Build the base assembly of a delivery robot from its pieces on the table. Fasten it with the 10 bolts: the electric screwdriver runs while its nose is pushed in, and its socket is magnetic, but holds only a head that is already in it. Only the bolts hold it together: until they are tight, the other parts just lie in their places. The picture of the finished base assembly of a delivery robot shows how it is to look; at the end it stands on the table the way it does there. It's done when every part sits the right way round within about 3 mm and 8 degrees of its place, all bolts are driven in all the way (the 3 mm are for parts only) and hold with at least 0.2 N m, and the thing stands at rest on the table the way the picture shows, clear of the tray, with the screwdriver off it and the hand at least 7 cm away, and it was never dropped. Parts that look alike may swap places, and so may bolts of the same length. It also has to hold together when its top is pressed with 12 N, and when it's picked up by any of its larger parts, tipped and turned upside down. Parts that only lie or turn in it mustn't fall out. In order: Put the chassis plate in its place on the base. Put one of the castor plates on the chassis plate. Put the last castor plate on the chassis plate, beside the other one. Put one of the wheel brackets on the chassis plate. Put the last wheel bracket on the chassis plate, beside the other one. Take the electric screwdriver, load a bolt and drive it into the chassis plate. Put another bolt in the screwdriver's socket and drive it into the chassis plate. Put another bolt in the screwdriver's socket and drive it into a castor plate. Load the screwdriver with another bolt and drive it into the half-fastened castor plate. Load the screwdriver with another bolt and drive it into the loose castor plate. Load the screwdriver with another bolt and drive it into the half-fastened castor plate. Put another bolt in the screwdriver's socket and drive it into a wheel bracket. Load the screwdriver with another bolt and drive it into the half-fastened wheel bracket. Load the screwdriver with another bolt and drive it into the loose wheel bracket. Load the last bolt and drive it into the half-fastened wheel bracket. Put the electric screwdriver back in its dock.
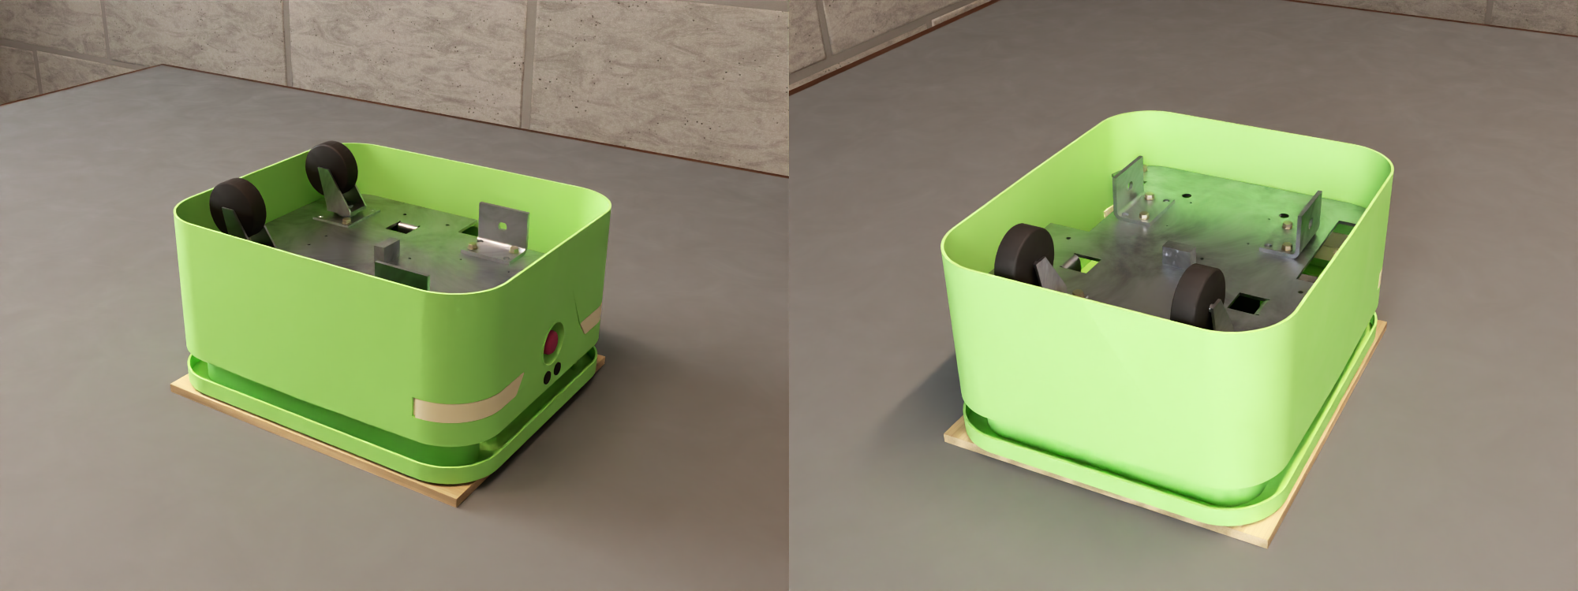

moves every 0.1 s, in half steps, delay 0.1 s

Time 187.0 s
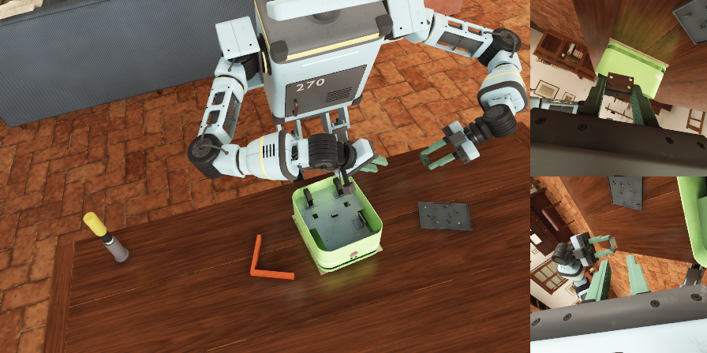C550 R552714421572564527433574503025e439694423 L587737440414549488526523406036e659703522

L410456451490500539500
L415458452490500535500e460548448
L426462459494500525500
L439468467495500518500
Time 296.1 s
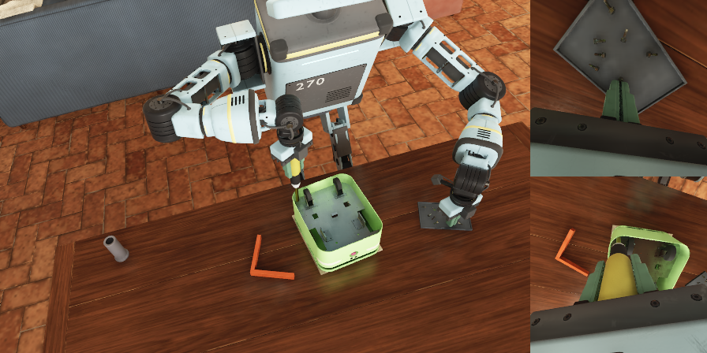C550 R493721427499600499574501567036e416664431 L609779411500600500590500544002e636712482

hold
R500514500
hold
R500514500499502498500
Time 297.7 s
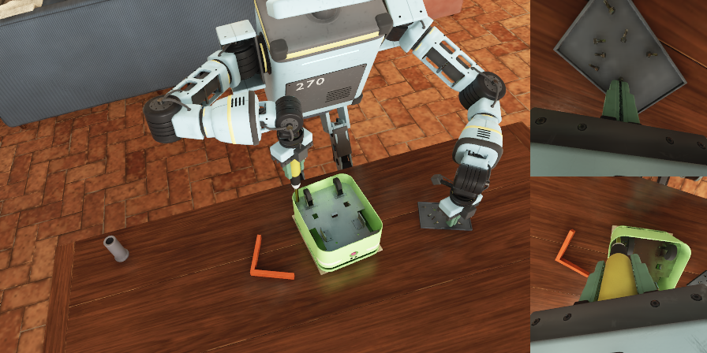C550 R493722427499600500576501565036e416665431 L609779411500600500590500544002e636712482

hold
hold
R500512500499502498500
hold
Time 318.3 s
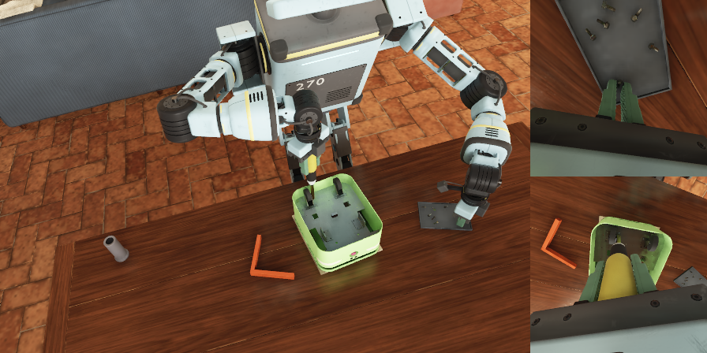C550 R505719427500600499572500569036e427661427 L617779411500600500565500576009e638713484

hold
hold
L502502499500500500491
hold
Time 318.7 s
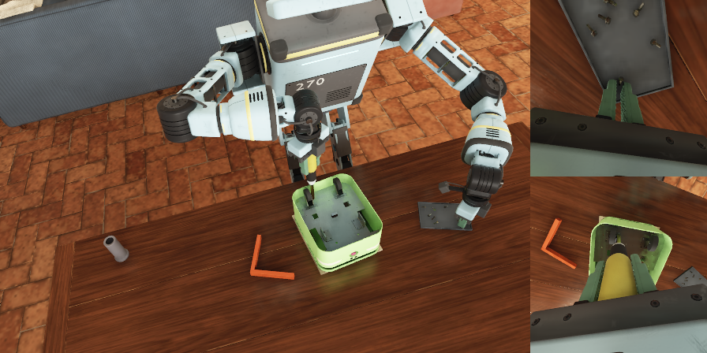C550 R505719427500600499572501569036e427661427 L617779410500600500565500576009e637713483

hold
hold
hold
hold
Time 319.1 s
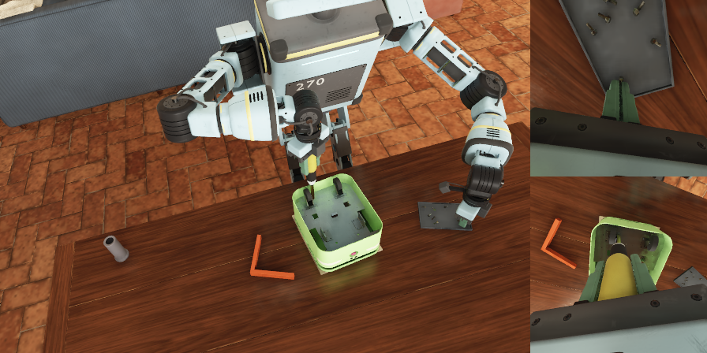C550 R505719427500600499572500569036e427661427 L617779410500600500565500576002e637713483

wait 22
R501504502
R501502502
R499500504
R499502509
hold
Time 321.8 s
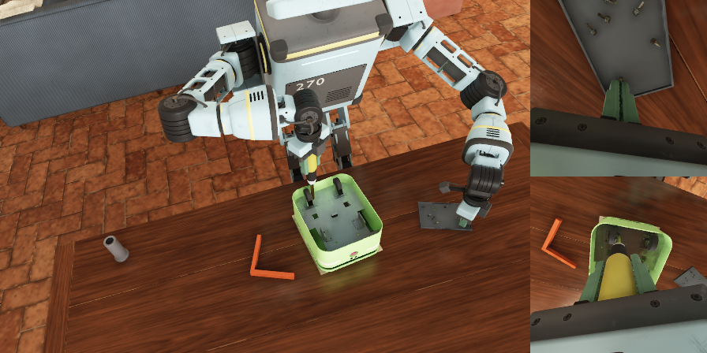C550 R505718427500600499572501569036e428661427 L617779410500600500565500576002e637713484

hold
hold
R501502497
R501502497502500499500
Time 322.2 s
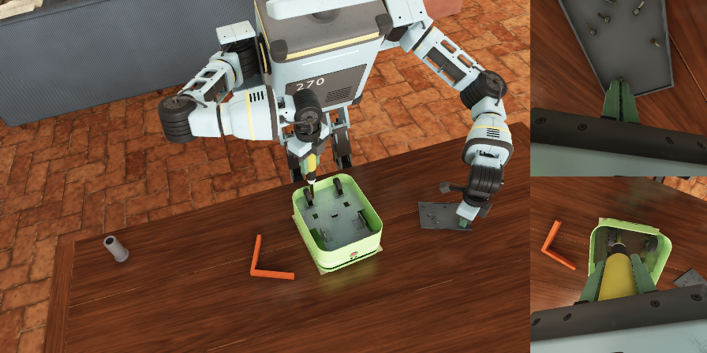C550 R505719428500600499572501569036e427661426 L617779410500600500565500576002e637713484

hold
hold
hold
hold
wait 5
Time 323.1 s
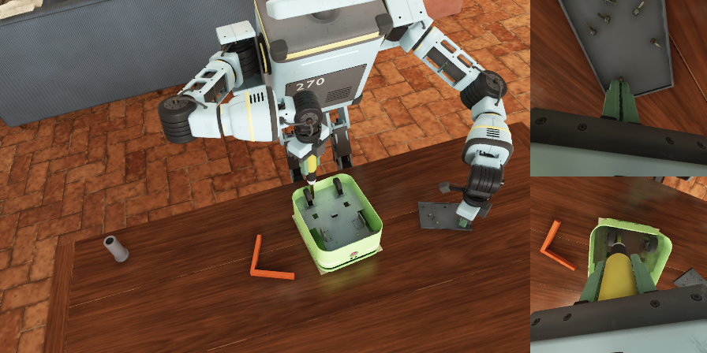C550 R505719427500600500572500569036e428661426 L617779410500600500565500576002e637713484

R501500497
R502504493
R500504500
R497504511
R498504507
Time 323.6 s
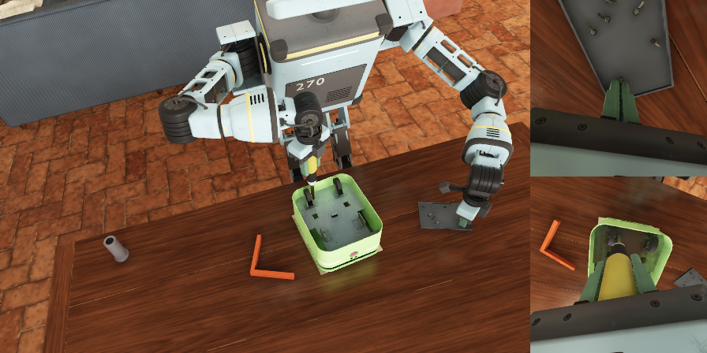C550 R505720427500600500572500569036e428662426 L617779410500600500565500576002e637713484

R501504496
hold
R500504500
R501506502
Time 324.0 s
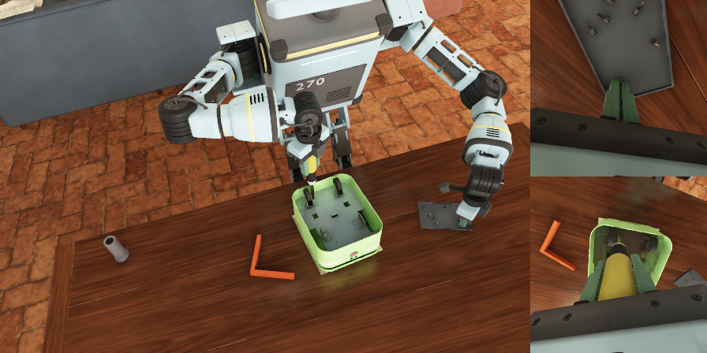C550 R505720427500600501572500569036e428662426 L617779410500600500565500576002e637713484

R501510502
R500512500
R500514500
R500514500
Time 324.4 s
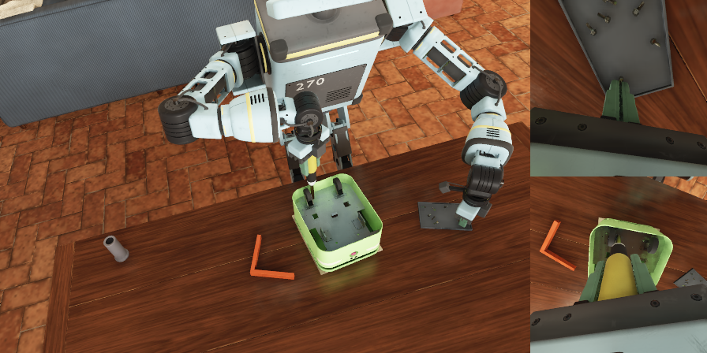C550 R505720427499600500572500569036e428662426 L617779410500600500565500576002e637713484

hold
hold
hold
hold
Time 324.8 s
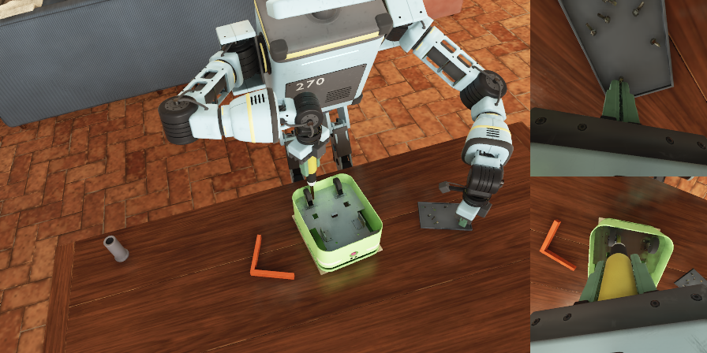C550 R505721427499600500572501569036e428662426 L617779410500600500565500576002e637713483

R500510500500502500500
hold
R502510499
R501510502
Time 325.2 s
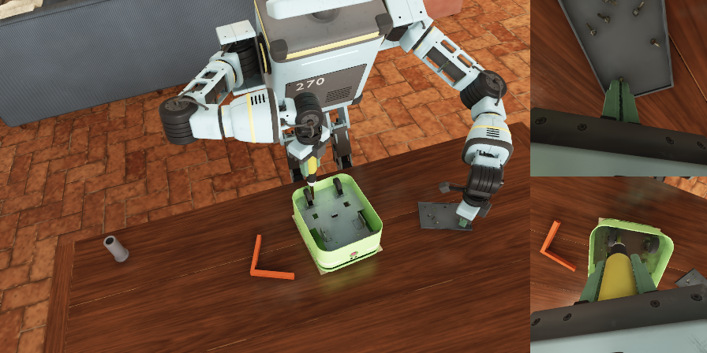C550 R505721427499600500573501568036e428662426 L617779410500600500565500576002e637713484

hold
R499512503
R496512501501502497500
hold
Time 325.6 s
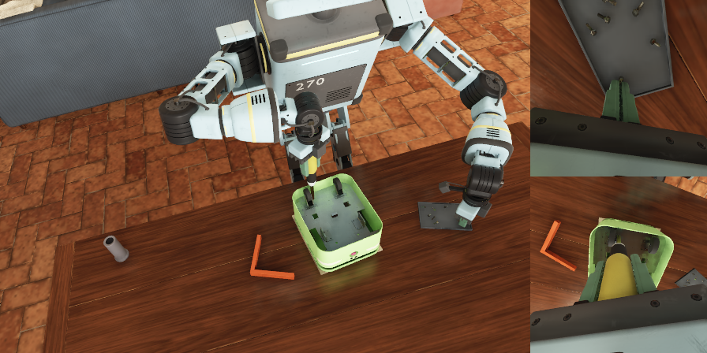C550 R505721427499600499573501568036e428662426 L617779410500600500565500576002e637713484

R497512499
R501512497
hold
R504512499
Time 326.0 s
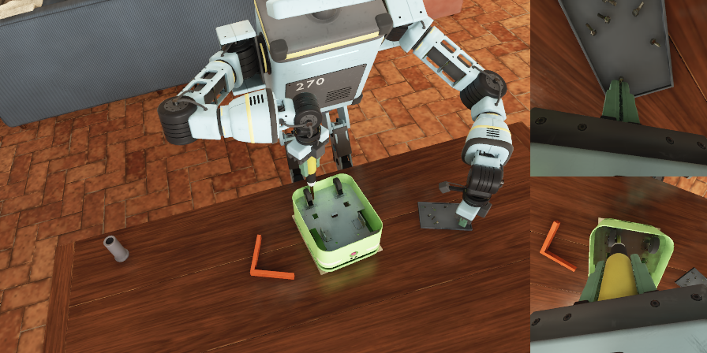C550 R504721427500600500573500568036e427663426 L617779410500600500565500576002e637713484

R503510501500502500500
hold
R501510504
R499510503
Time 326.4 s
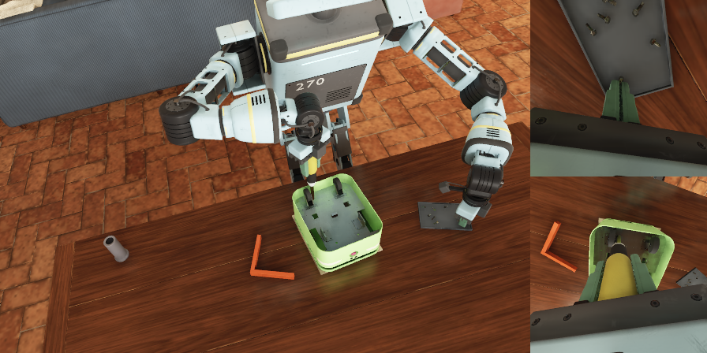C550 R505721427499600500574501567036e428663426 L617779410500600500565500576002e637713484

R496510501
hold
R497510499
R499510498
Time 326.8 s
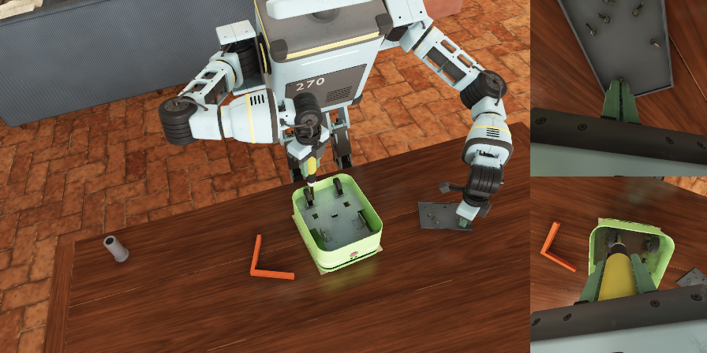C550 R504721427500600499574501567036e427663426 L617779410500600500565500576002e637713484

R502510499502502499500
hold
hold
R501510502
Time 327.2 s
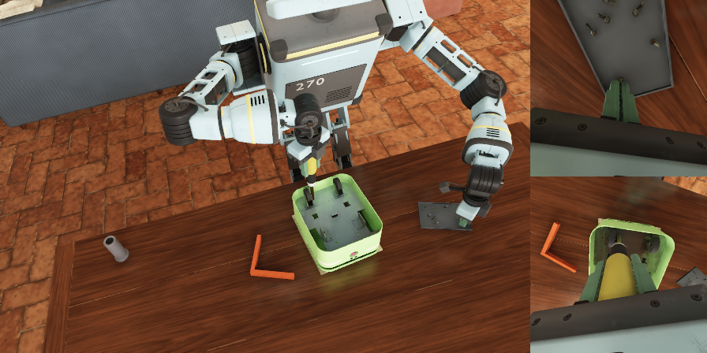C550 R505722427500600500574500567036e428663426 L617779410500600500565500576002e637713484

hold
hold
R500510500502502499500
hold
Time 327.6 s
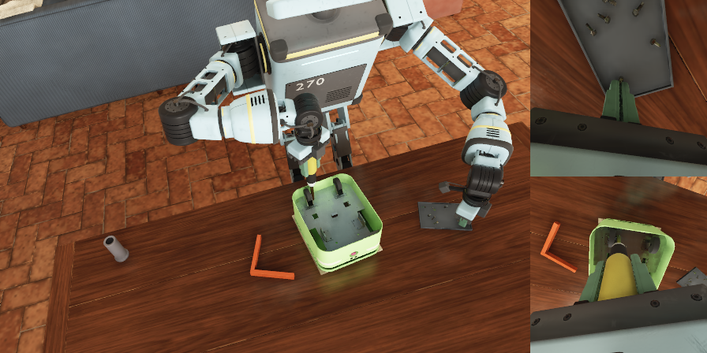C550 R505722427500600500574501567036e428663426 L617779410500600500565500576002e637713484

hold
R500498500500500500500
hold
hold
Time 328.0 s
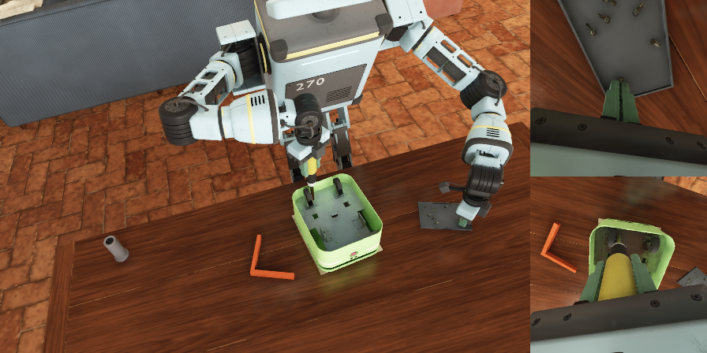C550 R505721427499600500575501567036e428663426 L617779410500600500565500576002e637713484

hold
L500500500
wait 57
R500500500 L500498500
R500484500 L499484498
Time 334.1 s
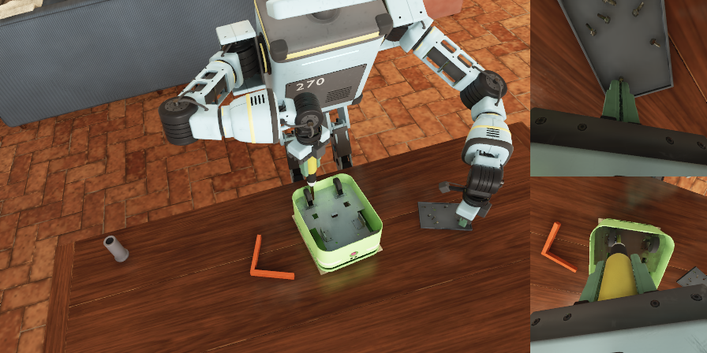C550 R505721427499600500575501567036e428663426 L617779410500600500565500576002e637713484

R500466500 L495466497501498502500
R500442500 L479448499501492508500
R502430499 L460442498501486516500
R511422494501500496500 L437450493500476527500
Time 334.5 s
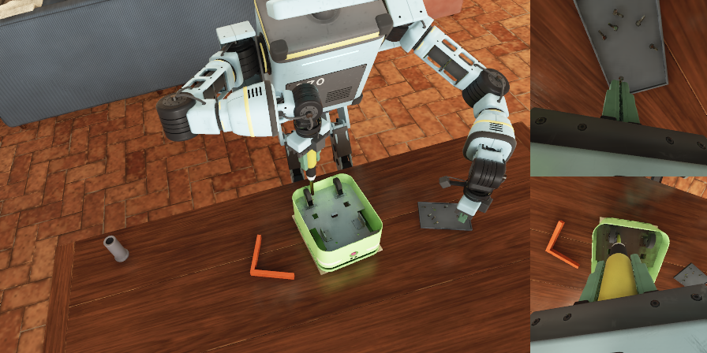C550 R505712427500600500575500567036e428660427 L614770410496600500562503579002e638711483

R526428483501500489500e510468505 L422464492504466539500
R548458467501500483500 L420474493508462544500e489516499
R569488454500498475500e525508488 L424474491508462544500
R577512452503498470500 L428484498514464544500
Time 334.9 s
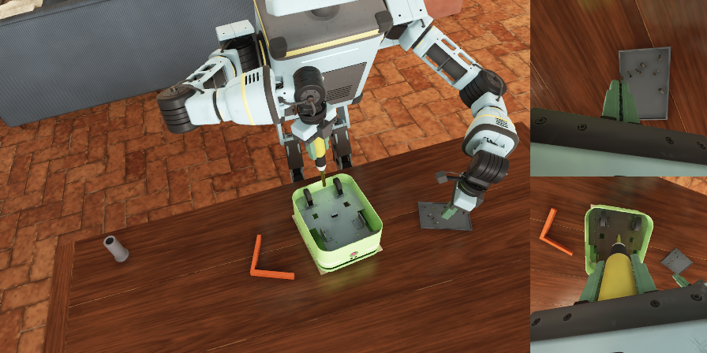C550 R513701422509600501574492567036e430654427 L597762408468595499537514592002e636711482

R580504449499498465500 L429462489514464544500
R578516449499498465500 L425472495519466544500
R576516450499498465500 L424472493520470542500
R573514453500498468500 L430472493518476534500
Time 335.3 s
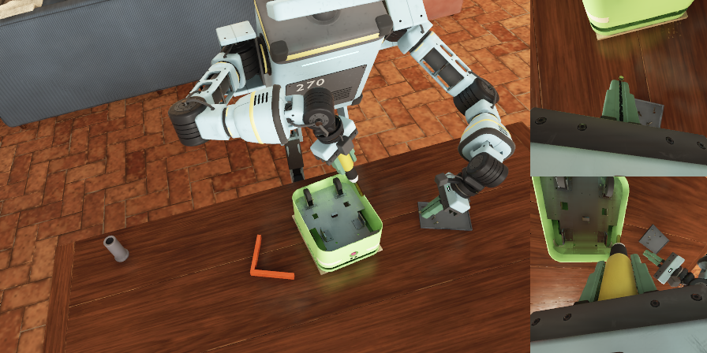C550 R530703411534594502569473568036e435662424 L581756406439579497507510599002e633718483

R566516457500498475500e530528490 L440476496512484525500
R555520469499500484500 L454482496508490518500
R542524480499500492500 L470490497506494511500
R529530491 L484498501
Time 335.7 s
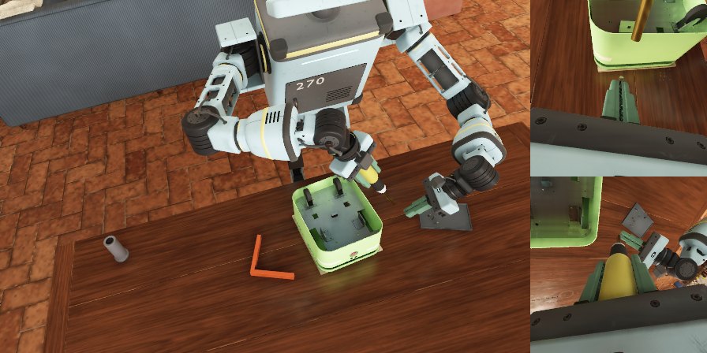C550 R544707404548587503563463568036e442668421 L569751405427568496495501600002e628721482

R518520496499500498500
R506510500
hold
R501498502
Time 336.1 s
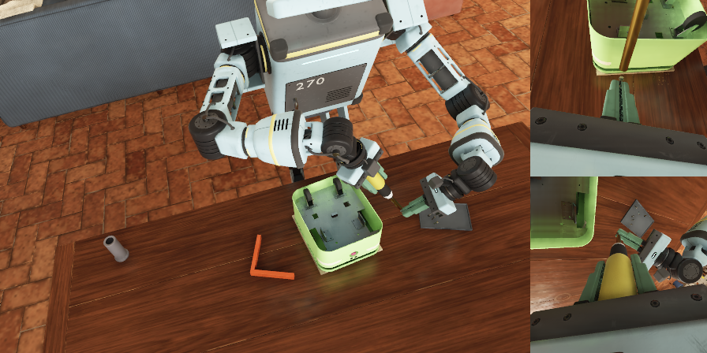C550 R547711403549587503562462568036e446671420 L568750405426567495494500600002e628722481

hold
hold
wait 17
L502494499
L502490499
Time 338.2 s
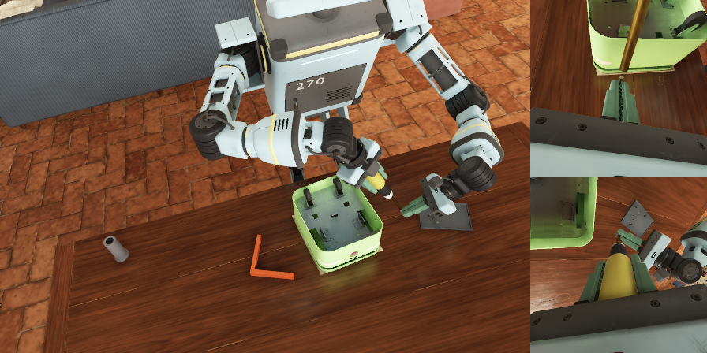C550 R547711403549587503562462568036e446671420 L568750405426567496494500600002e628722481

L499486498
L496488499
L496488499
L496492499
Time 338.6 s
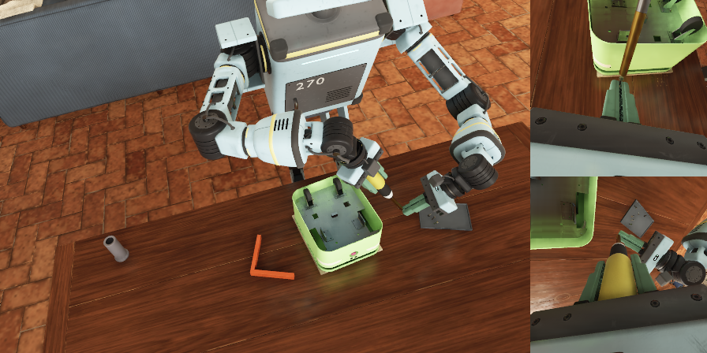C550 R547711403549587503562462568036e446671420 L568748404426567495494500600002e628721481

L496492501
L496494501
L497496503
L495498504
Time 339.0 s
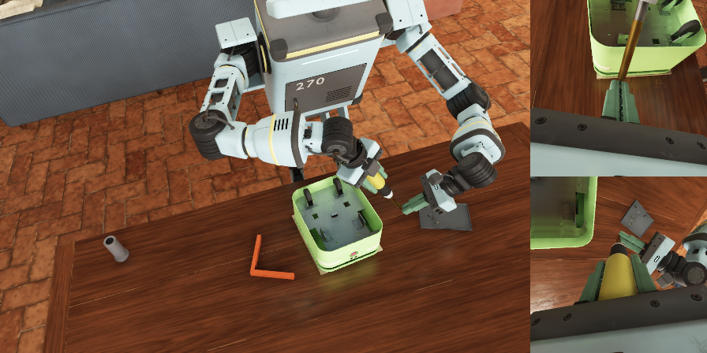C550 R547711403549587503562462568036e446671420 L567746404426567495494500600002e628720481

L497498499
L502498493
L503496497
L502496506
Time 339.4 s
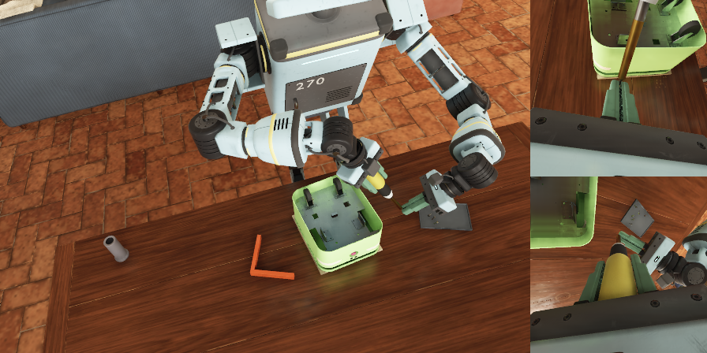C550 R547711403549587503563463568036e446671420 L567746404426567496494500600002e628720480

L498498507
L494502500
L493498498
L497492499
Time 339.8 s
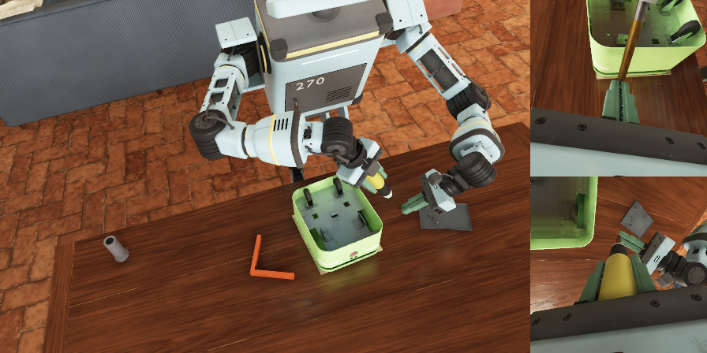C550 R547711403549587503563462568036e446671421 L567746405426567495494500600002e628720481

L497488499
L496488499
L494490500
hold
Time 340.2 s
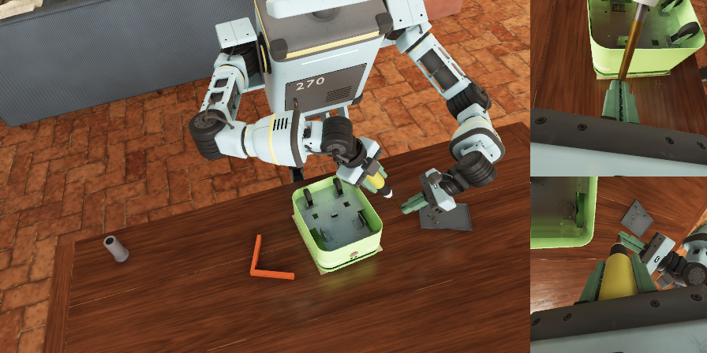C550 R547711403549587503562462568036e445671421 L567745404427568496494500600002e628720480

hold
hold
L498498501
L503502501
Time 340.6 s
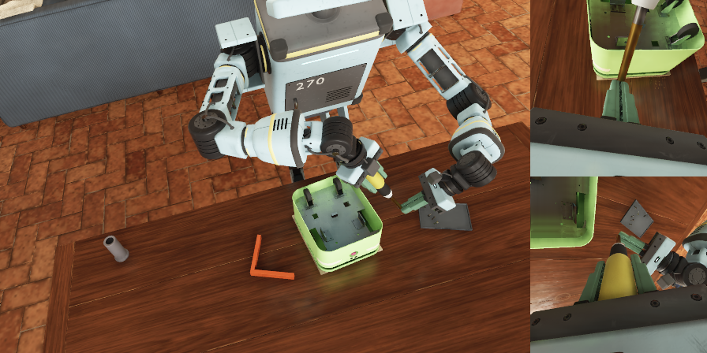C550 R547711403549587503562462568036e445671421 L566745404427568496494500600001e628720480

L503502501
hold
hold
hold
hold
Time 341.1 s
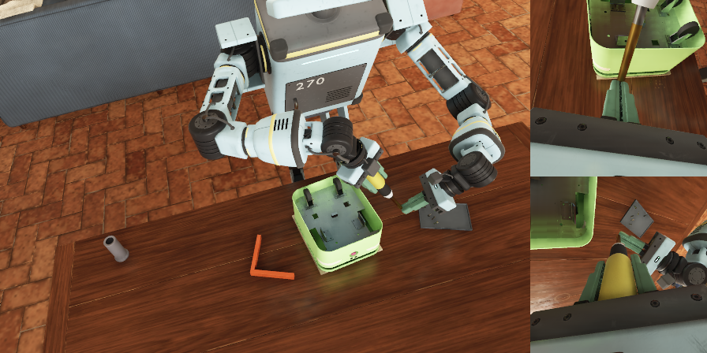C550 R547711403549587503562462568036e446671421 L567746404426567495494500600001e628720480

hold
hold
hold
hold
hold
hold
L500500500
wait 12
L500502500500498500514
L500502500500498500513
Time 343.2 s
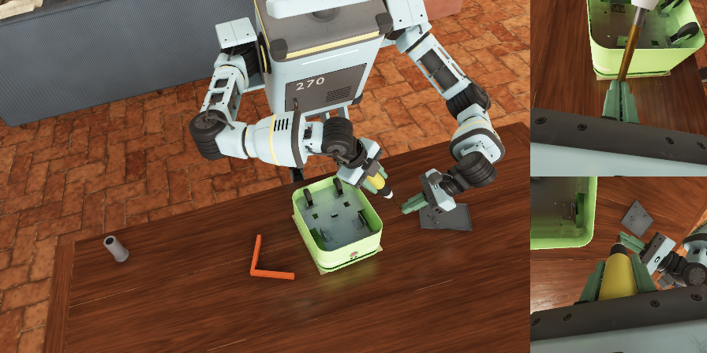C550 R547711403549587503562462568036e446671420 L567746404426567495494500600001e628720480

L500500500500500500500
hold
R496490499 L504494501
R485476499 L520484502
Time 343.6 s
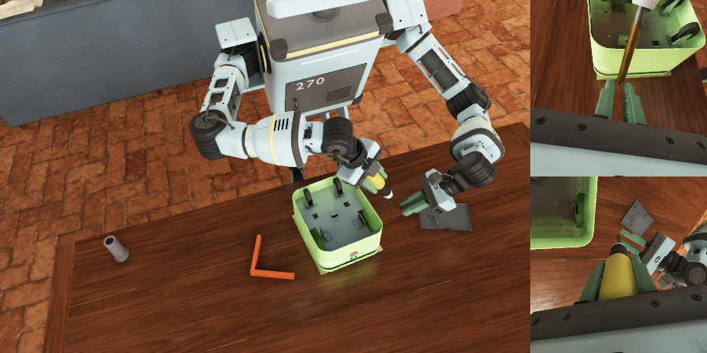C550 R547711403549587503563462568036e446671420 L567746404426567495494500600014e628720481

R468466504499500503500 L531478505493508498500
R446466515499500511500 L531486511477524493500
R428466526501500521500 L525496513465538488500
R413470530499500530500e465454514 L523504513460544486500
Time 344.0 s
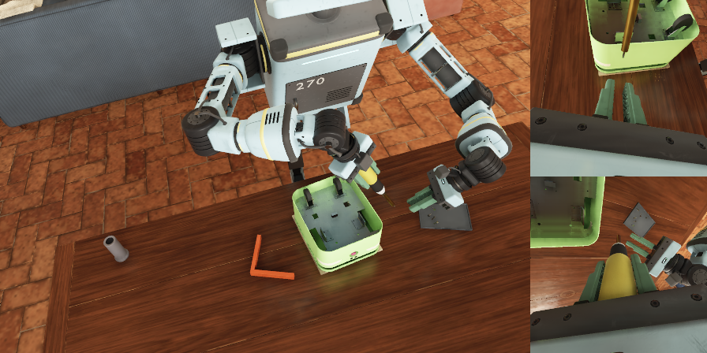C550 R540706404546589503564465569036e441668422 L572743406427569496502508600014e631718482

R406476535497500537500 L519508513460546486500e516490503
R405478537498500540500 L514510512462546487500
R407470537498500539500 L513504508460546488500
R404482535499502536500 L511518513464548487500
